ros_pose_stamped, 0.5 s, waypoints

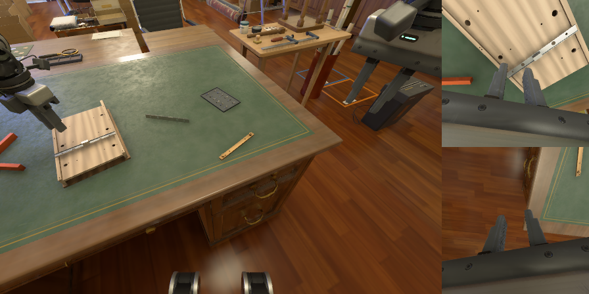R 390 -255 266, 0 -1 -100, 70 71 0, 30. L 487 457 111, -1 0 -100, -31 -95 1, 26. Base. Head 0 50. Camera 117 0 460, 64 0 -77, 0 -100 0
right_pose: {position: {x: 0.3895, y: -0.2545, z: 0.2655}, orientation: {x: 0.380, y: 0.925, z: -0.002, w: 0.003}}
right_gripper: {position: 0.0298}
left_pose: {position: {x: 0.4871, y: 0.4570, z: 0.1109}, orientation: {x: 0.988, y: -0.155, z: -0.006, w: 0.003}}
left_gripper: {position: 0.0256}
base: {forward: 0.0000, left: 0.0000, turn_left: 0.000}
head: {pan: 0.001, tilt: 0.872}

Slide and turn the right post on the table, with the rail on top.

right_pose: {position: {x: 0.3895, y: -0.2544, z: 0.2655}, orientation: {x: 0.380, y: 0.925, z: -0.002, w: 0.003}}
left_pose: {position: {x: 0.4924, y: 0.4969, z: 0.1189}, orientation: {x: 0.988, y: 0.153, z: -0.003, w: -0.001}}
head: {pan: 0.001, tilt: 0.870}
